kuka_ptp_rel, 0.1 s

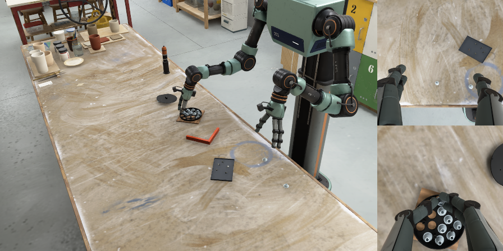R joints 15 3 81 -10 -81 114, 564 -307 53, 27 -21 -94, -41 -91 9, 4, tips 0 -12 145, 12 6 146, -12 13 147. L joints 12 30 120 25 -108 92, 503 359 257, 36 10 -93, -14 -98 -16, 126, tips 0 75 145, 12 -74 147, -12 -74 147. Torso joints 781. Base. Camera 1250 1246 1108, -35 -75 -57, -89 46 -6

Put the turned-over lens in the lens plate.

R: PTP_REL {A1 -0.18, A2 -0.25, A3 -0.09, A4 -0.26, A5 0.26, A6 0.09}
R: GRIP(2.7)
